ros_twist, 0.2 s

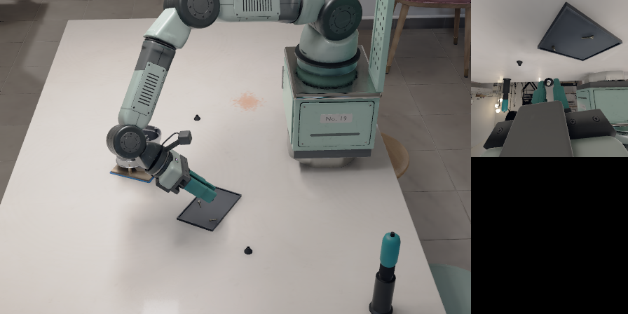R 304 305 95, -77 1 -64, 10 -99 -13, 18. Camera 282 1589 1091, -3 -82 -57, -100 4 -1

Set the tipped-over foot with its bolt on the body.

twist: {linear: {x: 0.138, y: -0.152, z: 0.089}, angular: {x: 0.32, y: -0.68, z: 0.70}}
gripper: {position: 0.012}
